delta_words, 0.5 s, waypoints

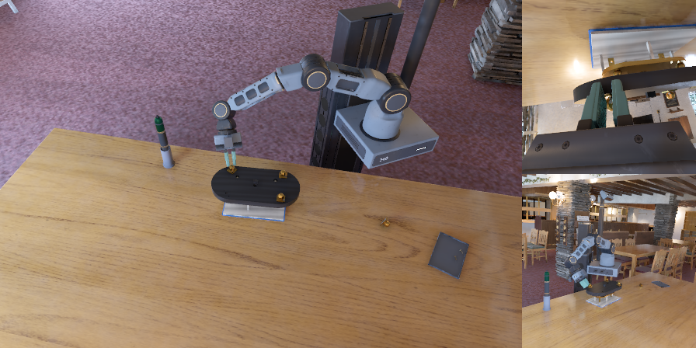R -97 979 965, 13 76 -64, 99 -5 15, 12. Base. Camera 1088, 1 73 68, 100 -1 0

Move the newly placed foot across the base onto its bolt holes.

R left 4 up 198 away 4 tipnear 4 ccw 10 tipleft 10 B500500500
